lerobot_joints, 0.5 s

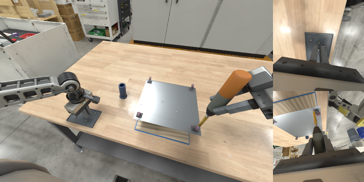R joints 46 58 -32 121 107 -84 -38, 363 -147 255, -2 67 -74, -100 -4 0, 34. L joints 34 74 -57 116 -112 78 -59, 341 335 34, 0 0 -100, -99 17 0, 9. Torso joints 393. Base. Head 16 46. Camera 118 22 508, 67 19 -72, 27 -96 0
{"right_j1.pos": 46.2, "right_j2.pos": 57.7, "right_j3.pos": -31.7, "right_j4.pos": 120.6, "right_j5.pos": 106.9, "right_j6.pos": -84.3, "right_j7.pos": -37.9, "right_grip.pos": 31, "left_j1.pos": 34.5, "left_j2.pos": 73.6, "left_j3.pos": -56.6, "left_j4.pos": 116.2, "left_j5.pos": -111.8, "left_j6.pos": 77.8, "left_j7.pos": -59.2, "left_grip.pos": 8, "t1.pos": 393.3, "forward.pos": 0.0, "left.pos": 0.0, "turn_left.pos": 0.0, "pan.pos": 15.6, "tilt.pos": 45.9}

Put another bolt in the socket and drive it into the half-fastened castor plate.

{"right_j1.pos": 46.1, "right_j2.pos": 57.7, "right_j3.pos": -31.7, "right_j4.pos": 120.6, "right_j5.pos": 107.0, "right_j6.pos": -84.2, "right_j7.pos": -38.0, "right_grip.pos": 0, "left_j1.pos": 34.0, "left_j2.pos": 73.3, "left_j3.pos": -56.9, "left_j4.pos": 115.6, "left_j5.pos": -112.3, "left_j6.pos": 77.0, "left_j7.pos": -59.3, "left_grip.pos": 9, "t1.pos": 393.4, "forward.pos": 0.1, "left.pos": 0.1, "turn_left.pos": 0.0, "pan.pos": 15.8, "tilt.pos": 45.9}
